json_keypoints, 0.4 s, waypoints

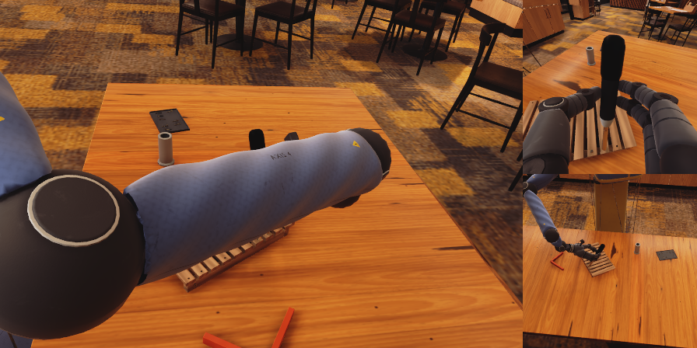R 701 -340 179, 1 88 -47, 100 -1 0, 23, tips 0 -24 176, 15 22 178, -15 21 178. Base. Camera 274 -962 708, 46 67 -58, 86 -50 10
{"arm": {"points": [699.3, -446.0, 235.1, 679.3, -339.5, 179.2, 722.2, -340.2, 179.2], "thumb": [0.0, -24.3, 176.1], "index": [15.2, 21.6, 177.6], "middle": [-15.2, 20.7, 177.9]}, "base": [0.0, 0.0, 0.000]}

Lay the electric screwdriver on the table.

{"arm": {"points": [700.3, -443.5, 251.3, 688.0, -337.6, 194.4, 716.0, -337.7, 195.0], "thumb": [0.0, -2.9, 167.4], "index": [15.2, 6.3, 172.4], "middle": [-15.2, 3.1, 170.9]}}
